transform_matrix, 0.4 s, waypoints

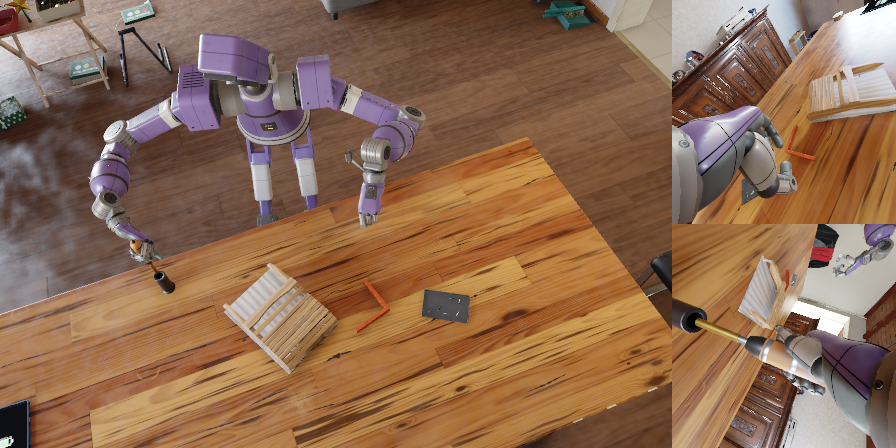R 562 -403 1001, 93 -9 -37, 7 100 -7, 0, tips 64 97 79, 21 45 87, 6 34 75, -11 35 69. L 482 300 1023, 0 1 -100, -97 26 0, 13, tips 17 -27 106, 18 -67 108, 7 -44 74, -10 -40 66. Base. Camera 1366 233 2397, -54 -2 -84, 8 99 -7
right matrix: -0.369 0.065 0.927 0.562 -0.039 0.996 -0.086 -0.403 -0.928 -0.068 -0.365 1.001; gripper: 0.000; thumb: 0.064 0.097 0.079; index: 0.021 0.045 0.087; middle: 0.006 0.034 0.075; ring: -0.011 0.035 0.069
left matrix: -0.259 -0.966 0.002 0.482 -0.966 0.259 0.005 0.300 -0.005 -0.001 -1.000 1.023; gripper: 0.013; thumb: 0.017 -0.027 0.106; index: 0.018 -0.067 0.108; middle: 0.007 -0.044 0.074; ring: -0.010 -0.040 0.066
base: 0.000 0.000 0.000

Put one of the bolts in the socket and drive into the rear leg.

right matrix: -0.367 0.063 0.928 0.561 -0.042 0.996 -0.084 -0.403 -0.929 -0.070 -0.363 1.025; thumb: 0.063 0.096 0.080; index: 0.021 0.043 0.082; middle: 0.006 0.035 0.069; ring: -0.011 0.035 0.064
left matrix: -0.263 -0.965 0.001 0.482 -0.965 0.263 0.005 0.300 -0.005 0.001 -1.000 1.022; thumb: 0.017 -0.028 0.106; index: 0.017 -0.067 0.108; middle: 0.007 -0.044 0.075
